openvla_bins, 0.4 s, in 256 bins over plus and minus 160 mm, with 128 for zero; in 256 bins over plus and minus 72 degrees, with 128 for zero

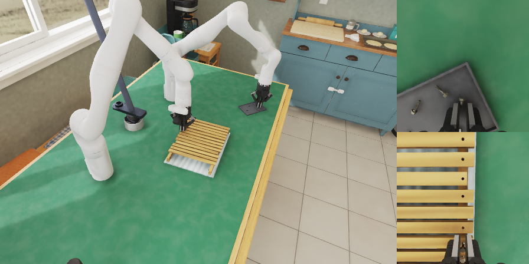R -77 -27 1222, -5 74 67, -94 -26 21, 6. L 373 -175 1494, -5 77 64, 100 3 5, 8. Camera 889, 5 -74 -67

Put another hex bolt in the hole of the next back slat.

128 131 131 128 128 128 34 128 126 127 128 128 128 4
